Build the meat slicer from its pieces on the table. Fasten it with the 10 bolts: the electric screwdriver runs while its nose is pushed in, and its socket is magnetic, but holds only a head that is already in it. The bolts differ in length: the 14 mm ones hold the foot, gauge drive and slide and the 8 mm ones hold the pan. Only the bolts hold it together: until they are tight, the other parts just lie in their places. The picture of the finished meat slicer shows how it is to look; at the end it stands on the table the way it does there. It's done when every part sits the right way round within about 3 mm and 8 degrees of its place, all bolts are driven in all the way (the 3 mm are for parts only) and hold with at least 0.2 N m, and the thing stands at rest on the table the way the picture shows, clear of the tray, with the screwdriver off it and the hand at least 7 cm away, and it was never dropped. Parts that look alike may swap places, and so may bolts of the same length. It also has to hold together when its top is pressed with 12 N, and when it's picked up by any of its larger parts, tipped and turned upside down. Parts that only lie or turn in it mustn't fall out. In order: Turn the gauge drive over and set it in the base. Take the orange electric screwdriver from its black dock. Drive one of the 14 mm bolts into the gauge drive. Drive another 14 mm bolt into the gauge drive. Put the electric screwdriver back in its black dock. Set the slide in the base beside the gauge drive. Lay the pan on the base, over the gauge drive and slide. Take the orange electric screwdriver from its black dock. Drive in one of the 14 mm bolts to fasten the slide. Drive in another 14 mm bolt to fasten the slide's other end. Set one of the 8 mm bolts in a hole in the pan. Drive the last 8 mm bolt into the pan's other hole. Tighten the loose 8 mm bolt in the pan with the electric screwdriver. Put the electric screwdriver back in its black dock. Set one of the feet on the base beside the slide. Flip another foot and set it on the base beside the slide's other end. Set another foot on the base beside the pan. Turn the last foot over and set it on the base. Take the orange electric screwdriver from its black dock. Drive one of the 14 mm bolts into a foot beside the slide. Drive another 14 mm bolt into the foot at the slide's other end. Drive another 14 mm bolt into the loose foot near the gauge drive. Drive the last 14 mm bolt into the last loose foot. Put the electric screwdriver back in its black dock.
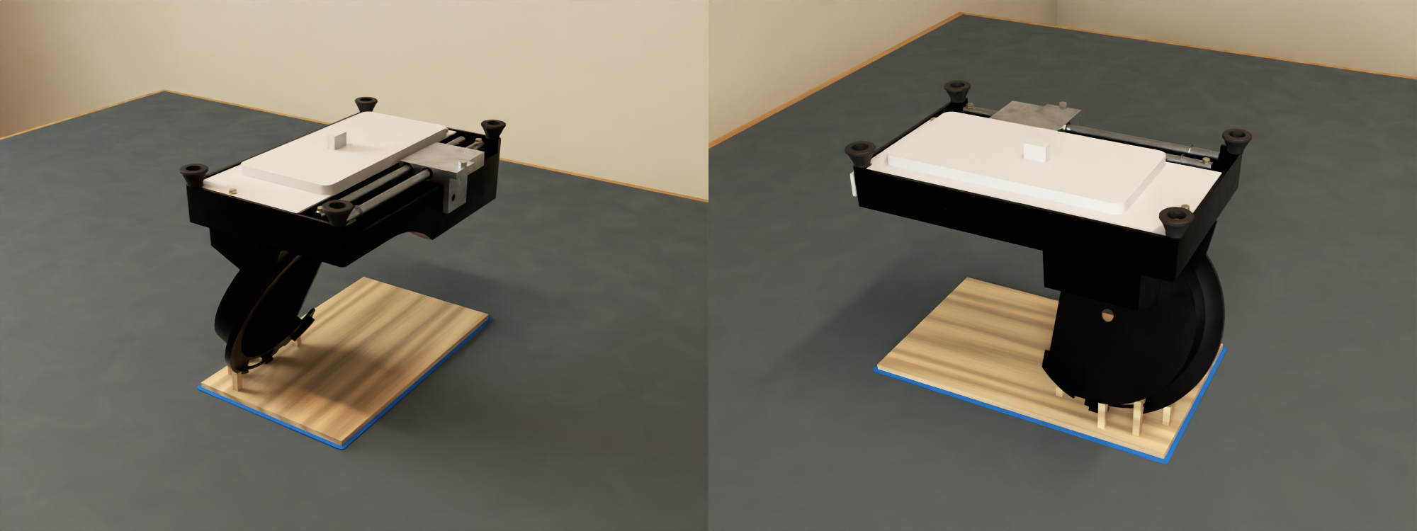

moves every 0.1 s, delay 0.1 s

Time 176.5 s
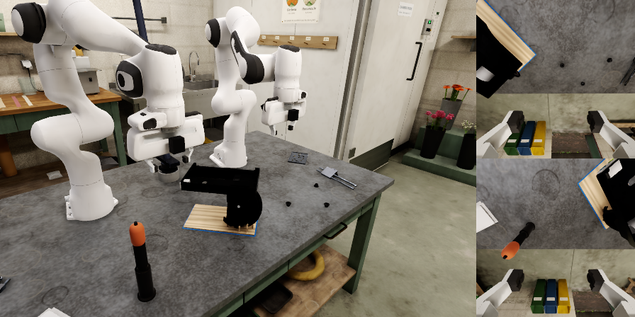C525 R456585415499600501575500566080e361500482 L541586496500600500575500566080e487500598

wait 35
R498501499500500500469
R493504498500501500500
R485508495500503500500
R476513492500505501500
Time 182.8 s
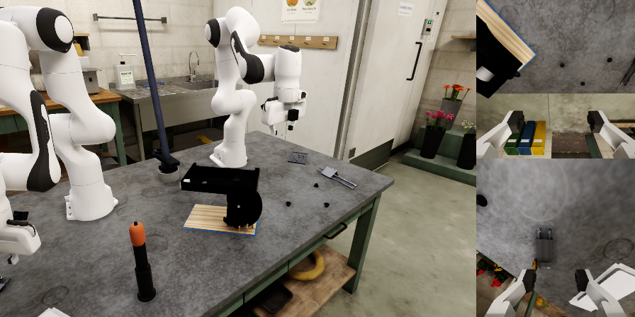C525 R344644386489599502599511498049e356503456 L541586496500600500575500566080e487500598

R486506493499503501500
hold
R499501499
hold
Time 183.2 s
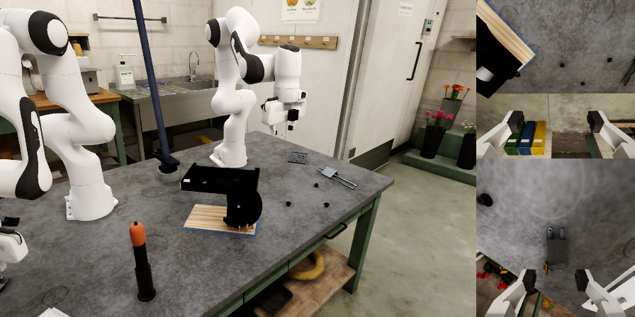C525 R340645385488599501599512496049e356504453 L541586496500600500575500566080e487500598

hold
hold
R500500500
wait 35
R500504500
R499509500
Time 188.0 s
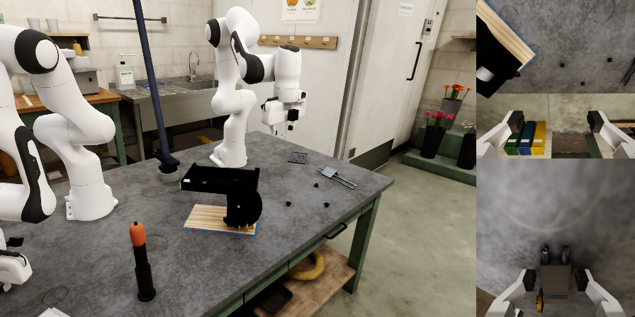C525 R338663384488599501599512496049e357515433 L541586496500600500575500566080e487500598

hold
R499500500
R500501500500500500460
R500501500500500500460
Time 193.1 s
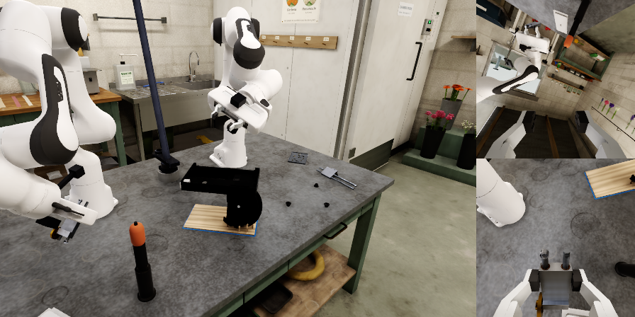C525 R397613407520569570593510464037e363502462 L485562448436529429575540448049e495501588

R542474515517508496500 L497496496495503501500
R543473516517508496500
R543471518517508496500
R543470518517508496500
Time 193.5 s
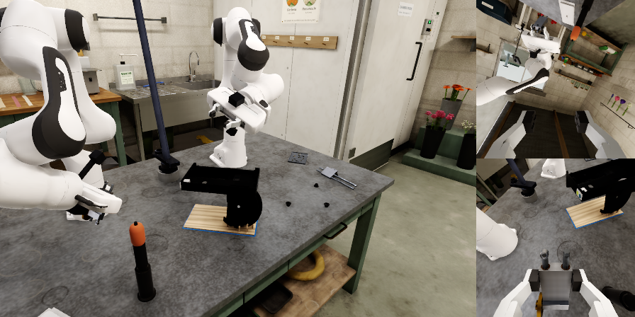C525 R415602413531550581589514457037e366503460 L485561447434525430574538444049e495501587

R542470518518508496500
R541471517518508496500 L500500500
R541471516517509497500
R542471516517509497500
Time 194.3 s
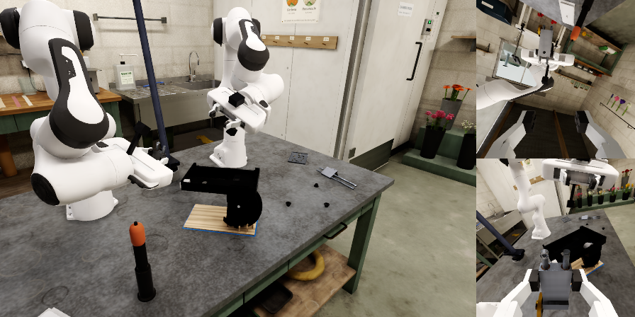C525 R451577425554506584580527447037e370503460 L485561447434525430574538444049e495501587

R540470516517509497500
R542471515517508497500
R539473514516508497500
R534477513514508497500
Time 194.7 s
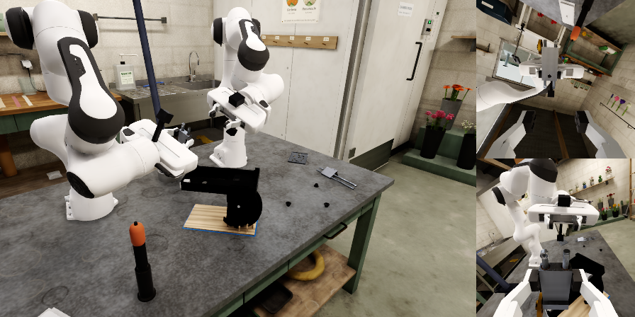C525 R468565431562484577576535445037e371503463 L485561447434525430574538444049e495501587

R524483509511506498500
R515490507507504498500
R507496503
R503498501
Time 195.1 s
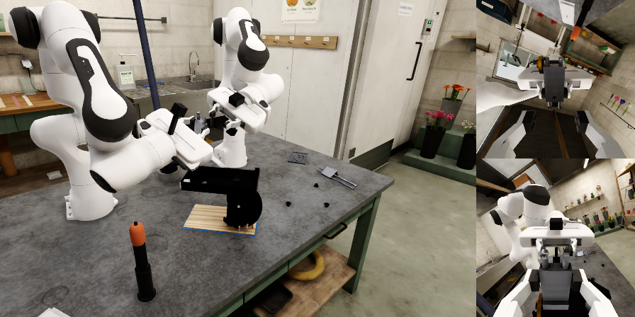C525 R475560434566475570574539444037e372502464 L485561447434525430574538444049e495501587

R501499499501500500500
hold
hold
hold
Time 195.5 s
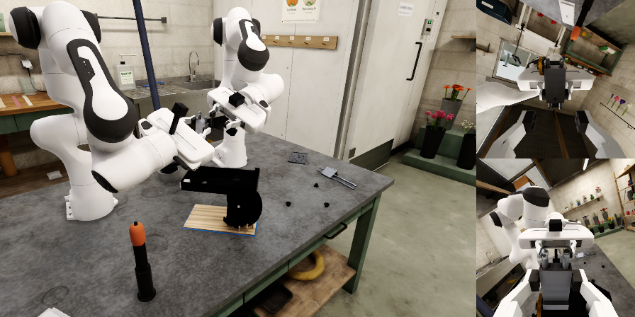C525 R475560434566474570574539445037e372503464 L485561447434525430574538444049e495501587

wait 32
L499500499
L495502496
L490504490500500501500
L485507483
L481508478
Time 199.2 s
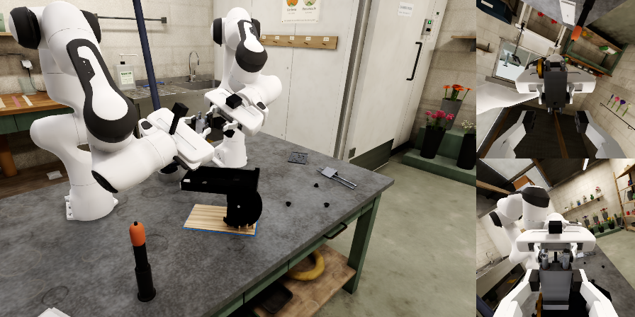C525 R475560434566474570574539445037e372503464 L481563443433525430573539444049e495501583

L483507480499499501500
L488505485
L493502492
R500500500 L495501496
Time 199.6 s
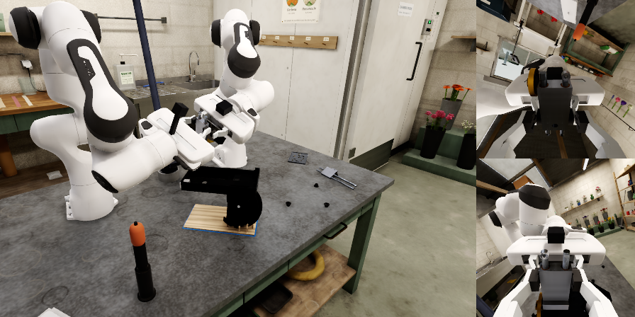C525 R476560434566474570574539445037e372503464 L475565437434524429573539444049e495503576

hold
hold
hold
L501500500500500500460
L501500500500500500460
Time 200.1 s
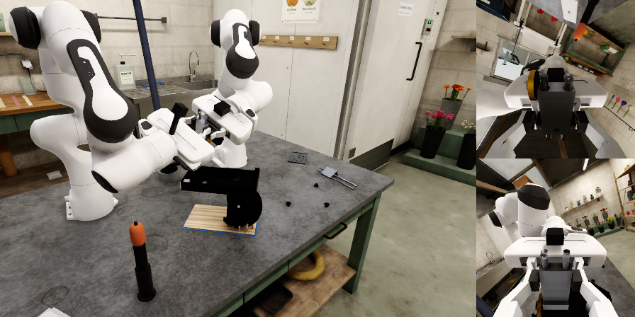C525 R475560434566474570574539445037e372503464 L474565436434524429573539445049e495503576

L500500500500500500460
L500500500500500500490
L500500500500500500490
L500500500500500500490
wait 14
R500500500500500500514
R500500500500500500512
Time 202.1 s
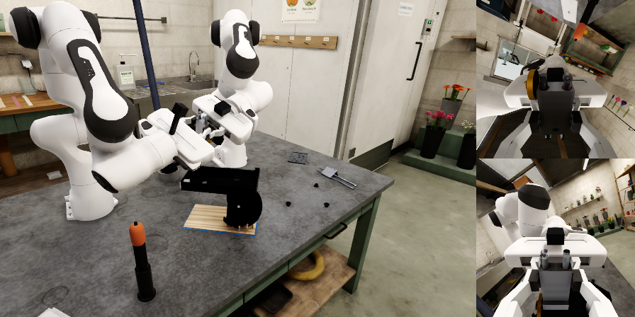C525 R476560434566474570574539445037e372503464 L475565436434524429573539445037e495503576

hold
hold
hold
hold
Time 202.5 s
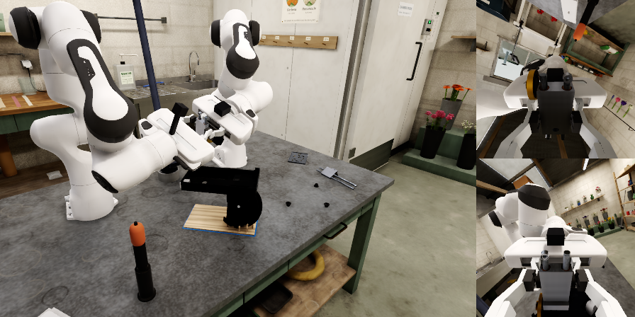C525 R476560434566474570574539445049e372503464 L475565436434524429573539445037e495503576

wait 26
R499500499
R497502496
R493504490 L500499500
R488507485499500501500 L501498502
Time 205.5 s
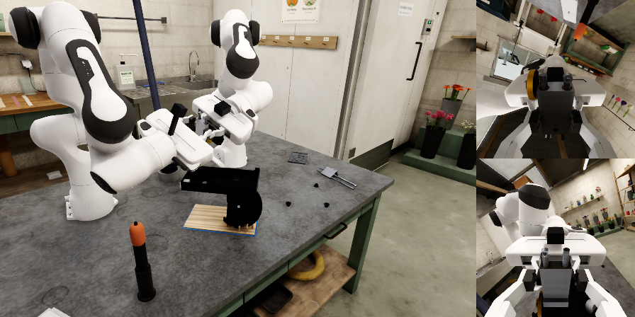C525 R474561432566474570574539445049e372503463 L475565436434524429573539445037e495503576

R484509481497499501507 L504498504501500499500
R484512479492497503500 L507498508
R485515478486496505500 L508499513504500498500
R486516478481494506500 L505500518508499494500
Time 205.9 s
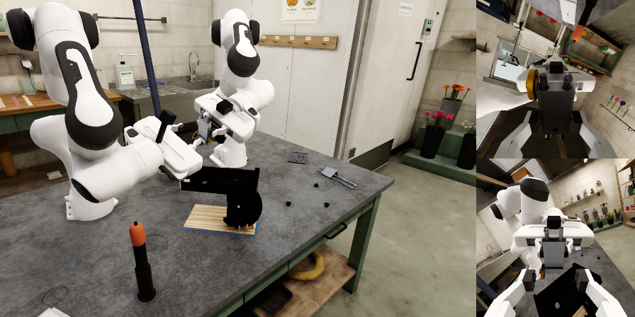C525 R467566424565485574574536443056e372504459 L477565439434527429574539446037e495502579

R487517481478493508500 L500504521514498490500
R487518482475492509500 L495510523519497487500
R487518481474492509500 L493516524521497485500
R487519480475492508500 L492520525521497485500
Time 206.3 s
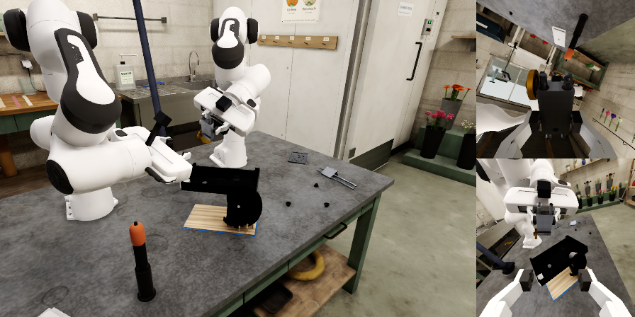C525 R461574415556520580576526440056e372504458 L477569449444554437583537458037e493501588

R488519481475493508500 L493523524521497485500
R489519481475493509500 L493527523522497484500
R489518480474492509500 L493531523523497484500
R489517479475492509500 L494533524522497485500
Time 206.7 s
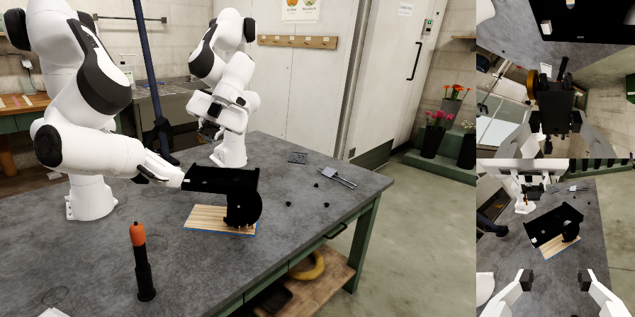C525 R455582407543554573579516441056e372503460 L474580459464582456592526472037e491500591

R489516479475493509500 L495535525522497485500
R488518480474493509500 L494537524521497485500
R488518480474492509500 L494539523520498486500
R488517480475492509500 L496539520519498488500
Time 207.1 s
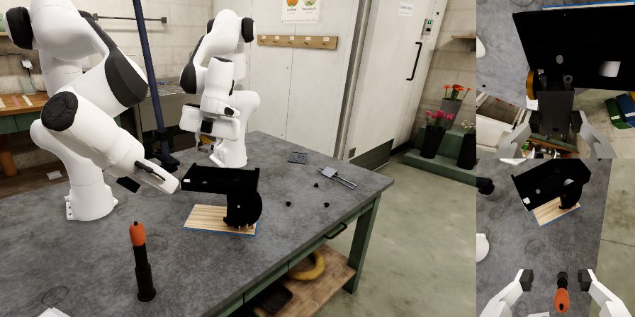C525 R449590398526581552584507446056e371503463 L472596469486597482598510482037e489501587

R488516480475493509500 L498535516516498490500
R488517480474493509500 L499524511511499493500
R488518480474493509500 L500513507507499496500
R489516481476493508500 L500505503
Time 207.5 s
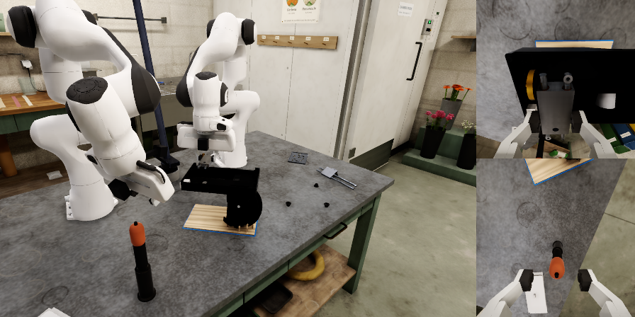C525 R443597389509597523588502453056e370502466 L472607474499600498599501486037e490502580

R491512484480494507500
R494508490485496505500
R497506495491497503500
hold
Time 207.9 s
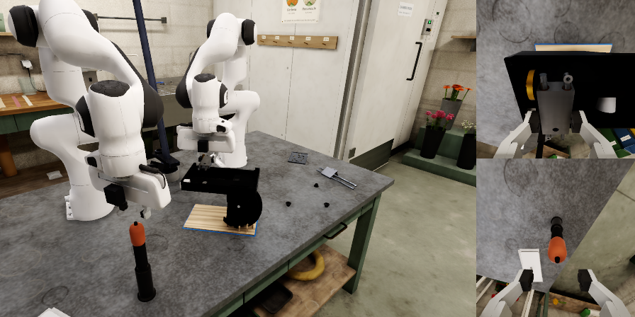C525 R440601384500600502591500459056e369501468 L472608475499600499599501486037e490502580

R500501500
R500499500499500500500
hold
hold
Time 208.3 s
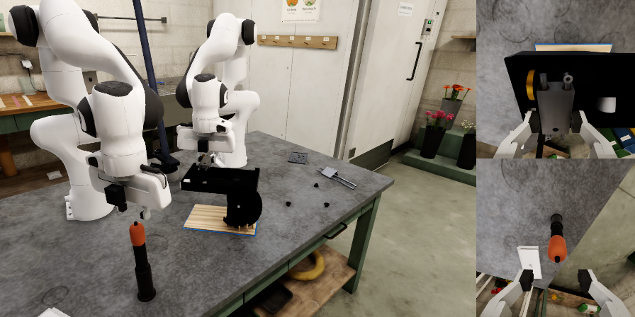C525 R440601384500600500592500460056e369501468 L472608475499600499599501486037e490502580

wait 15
L500501500
L499505500500500499500
L499510500
L499516500
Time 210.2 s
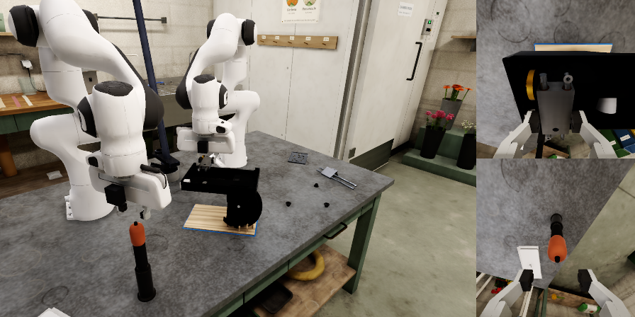C525 R440601384500600500591500460056e369501468 L472610475500600499599500486037e490502579

L500520501499500500500
L500519500
L500516500
L500513500
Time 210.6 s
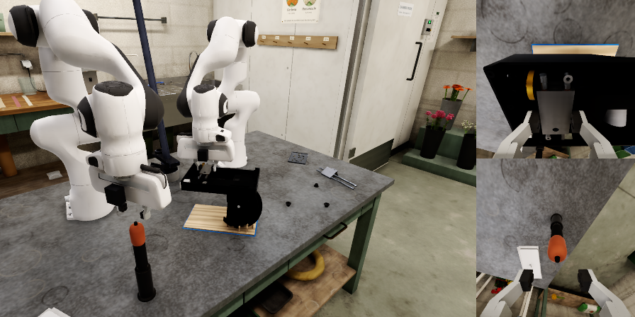C525 R440601384500600500592500460056e369501468 L472618475500600498599500486037e491504574

L500511501
L499507500
L499504500
L500502501
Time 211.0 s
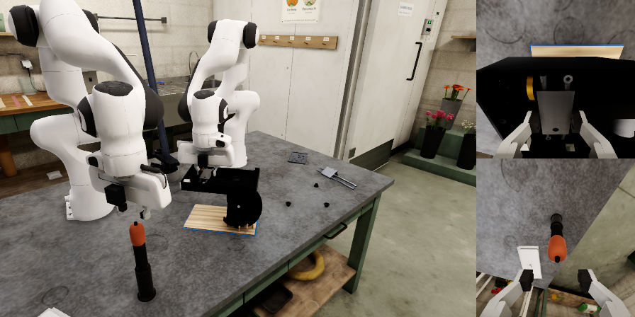C525 R440601384500600500591500460056e369501468 L472621475500600498599500486037e492504572

hold
L500500500
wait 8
L500499500
L500498500
L501497499
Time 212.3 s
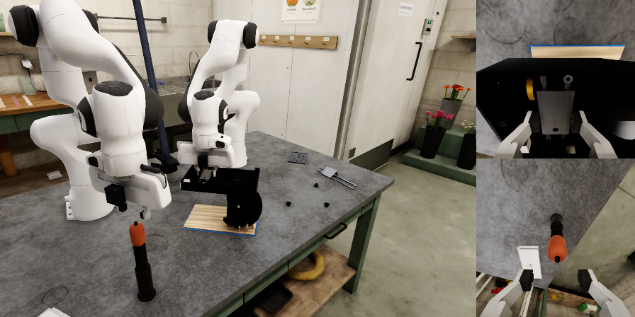C525 R440601384500600500591500460056e369501468 L472621475500600498599500486037e492504572

L501497499
hold
L500499499
L500500500
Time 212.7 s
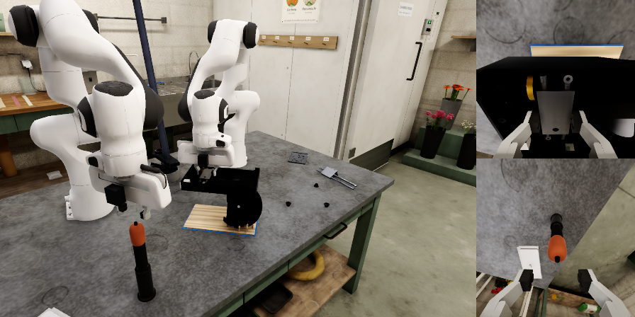C525 R440601384500600500591500460056e369501468 L472621474500600498599500486037e492504572

L501501500
L500502500
hold
hold
L500500500
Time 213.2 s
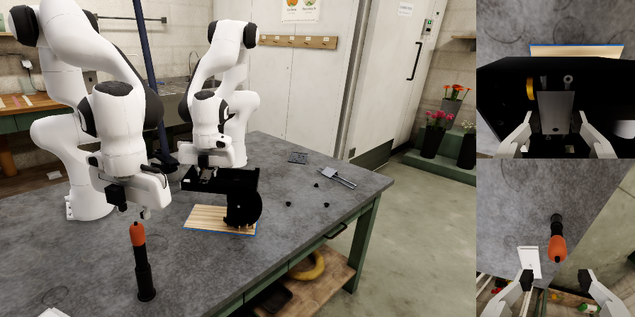C525 R440601384500600500591500460056e369501468 L472621474500600498599500486037e492505571

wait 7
L500498500
L499497500
L499497500
L500498500
L500498500
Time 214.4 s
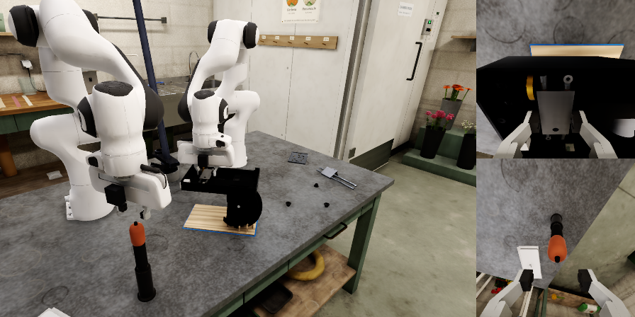C525 R440601384500600500591500460056e369501468 L472621474500600498599500486037e492504572

L500499500
L500501500
L500503500
hold
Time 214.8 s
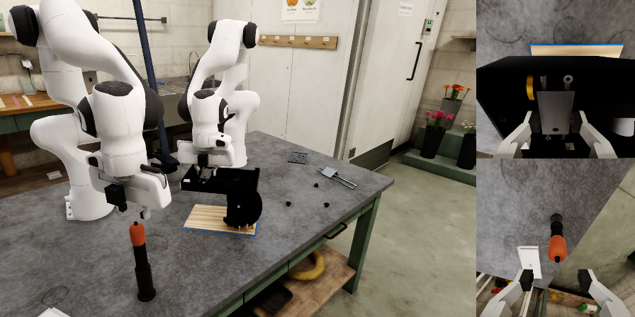C525 R440601384500600500591500460056e369501468 L472621474500600498599500486037e492504571

L500501499
L500500499
hold
hold
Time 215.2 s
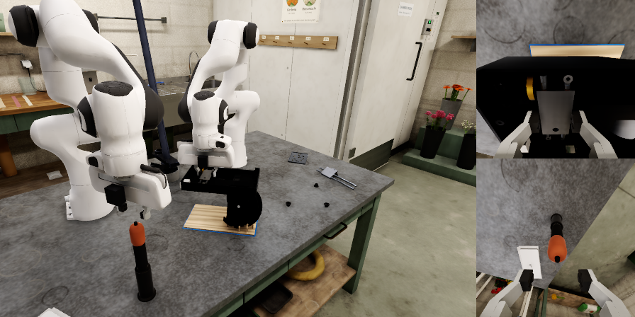C525 R440601384500600500591500460056e369501468 L472621474500600498599500486037e492505571

L500500500
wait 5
L500501501
hold
L500502502
L500501500
hold
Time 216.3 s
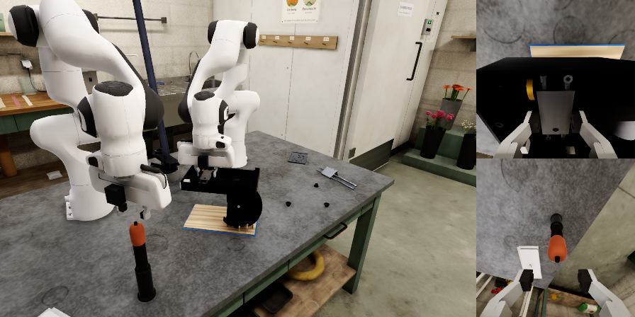C525 R440601384500600500591500460056e369501468 L472622475500600498599500486037e492505571

L500500499
L501500499
hold
L501501500
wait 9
L501501500500500500514
L501501500500500500509
hold
hold
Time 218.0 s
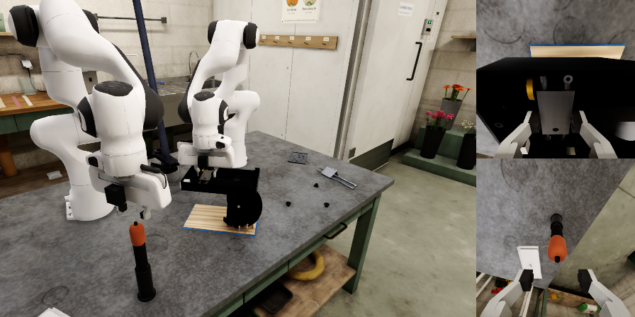C525 R440601384500600500592500460056e369501468 L472622474500600498599500486046e492505571

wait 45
L500498500
L499495500
L499488501
L500483501
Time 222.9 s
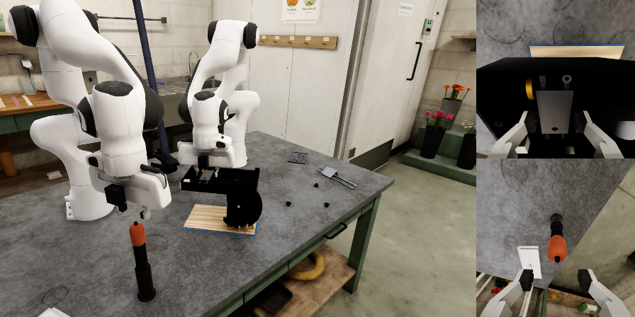C525 R440601384500600500591500460056e369501468 L472621475500600498599500486046e492504572

L503477502
L508476503500499500467
L516478506500496500500
L527483510501494500500
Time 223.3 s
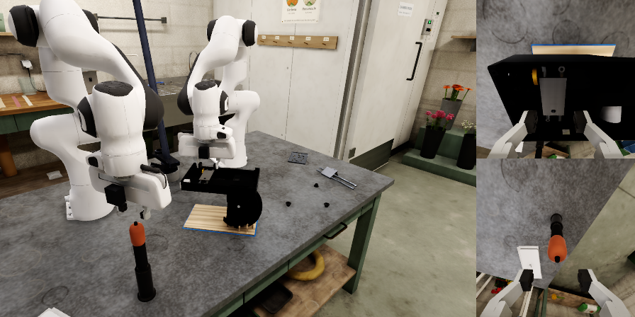C525 R440601384500600500591500460056e369501468 L474611476500600498599500487046e491502580

L538487513500493500500
L546490515500491500500
L548491518501490500500
L548491520501490500500
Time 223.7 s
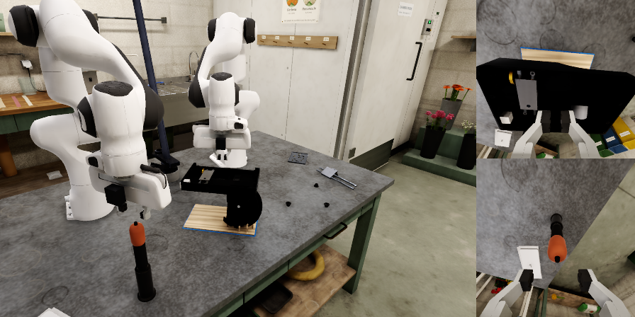C525 R440601384500600500591500460056e369501468 L491606480500600498600500499013e491501589

L546492523500490500500
L544493525500490500500
L541494526501490500500
L540495527501490499500
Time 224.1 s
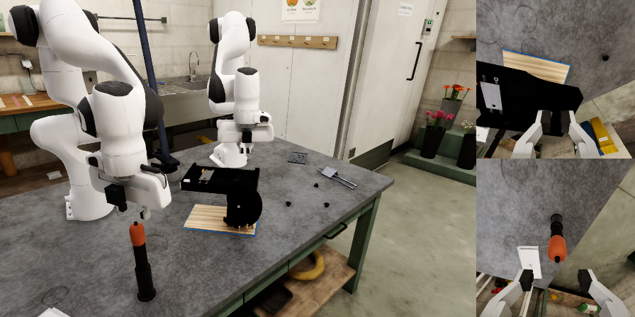C525 R440601384500600500591500460056e369501468 L511603489499600498599501513013e490500597

L540497528500489499500
L539500530500489500500
L539502532501489500500
L538502534501489500500
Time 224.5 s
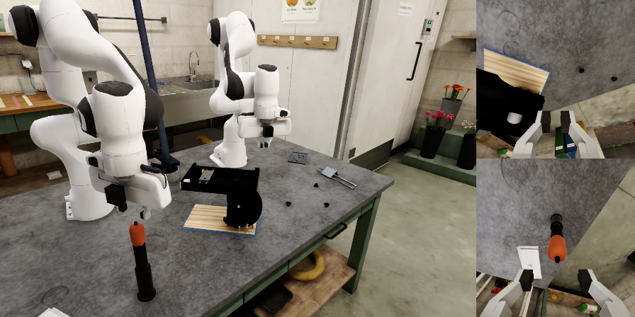C525 R440601384500600500591500460056e369501468 L528602501500600498596501529013e489500604

L538504536501489500500
L538505537500489499500
L536506538500489499500
L534507539501489500500
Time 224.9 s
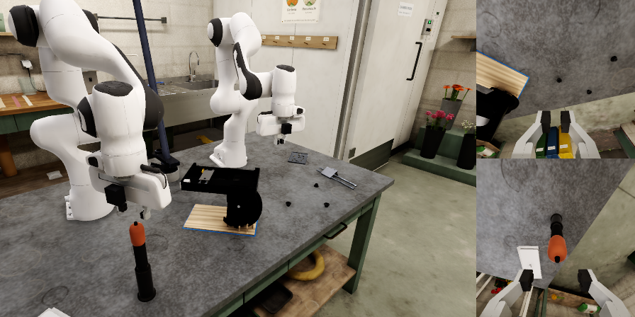C525 R440601384500600500592500460056e369501468 L545604516500600498590501544013e488501608

L532509540501489500500
L531511540501489500500
L530513539500489499500
L529515539500489499500
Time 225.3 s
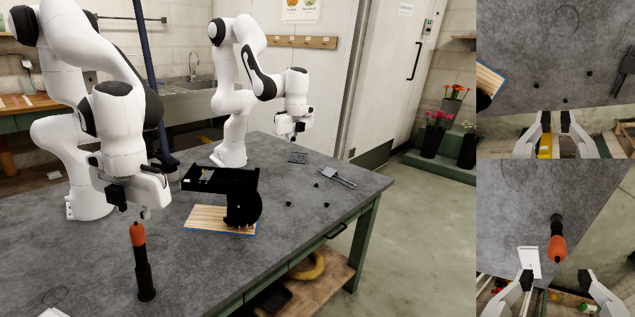C525 R440601384500600500591500460056e369501468 L560608532499600498582501558013e488501609

L528514540501489500500
L526513541501489500500
L525514542501489499500
L524516544501489499500
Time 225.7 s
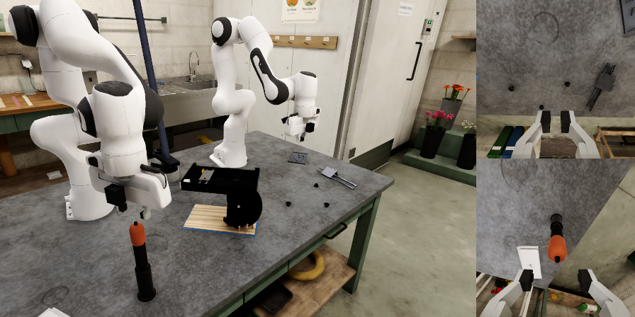C525 R440601384500600500592500460056e369501468 L572614548500600498571501570013e490501607

L523518544500490500500
L521520545500490500500
L520521547501490500500
L519521547501490499500
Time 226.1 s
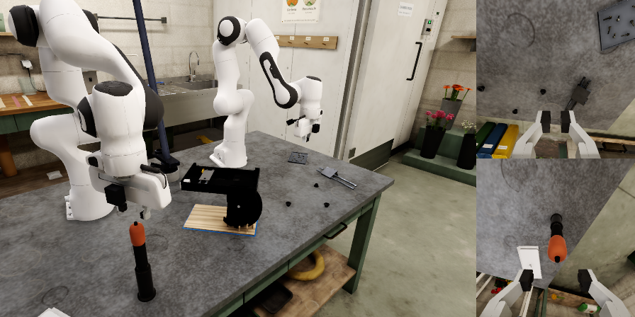C525 R440601384500600500591500460056e369501468 L583621567499600498560502580013e497500604

L517522544501490499500
L515523542501491499500
L513524542501491500500
L512525543501491500500
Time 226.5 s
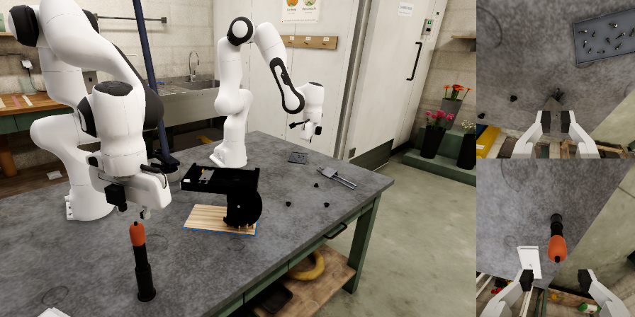C525 R440601384500600500592500460056e369501468 L590631585500600499548501588013e508501601

L510526543501491500500
L508525543501492499500
L506524541501492499500
L504522536501493499500
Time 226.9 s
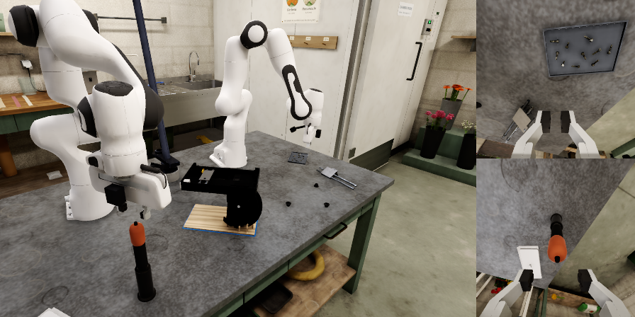C525 R440601384500600500592500460056e369501468 L595641603500600499537501593013e521504596

L503516526501495500500
L502509516
hold
hold
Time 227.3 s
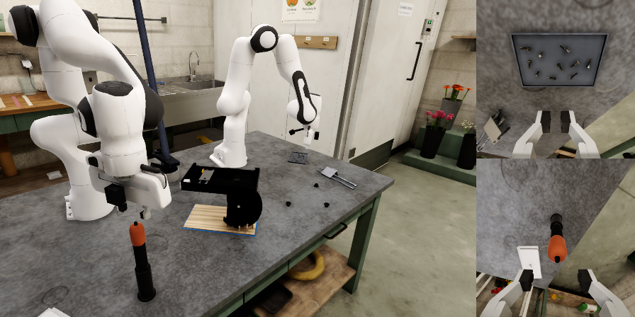C525 R440601384500600500592500460056e369501468 L596646613500600499531501595013e527507595

L500501500
hold
hold
hold
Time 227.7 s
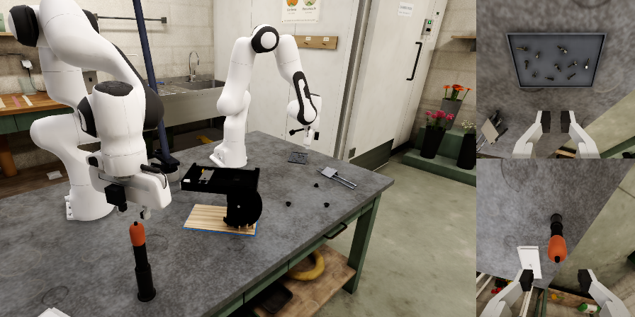C525 R440601384500600500591500460056e369501468 L597647613500600500531500595013e528507595

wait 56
R500504499
R501511499
R501519499
R501526499
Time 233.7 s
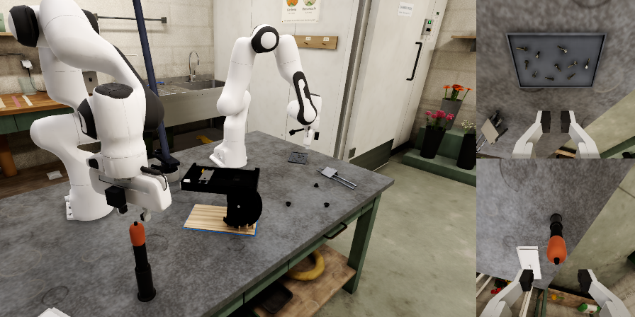C525 R440604383500600500591500460056e371502466 L597647613500600500531500595013e528507595

R501528499
R501525499
R501517499
R500511500
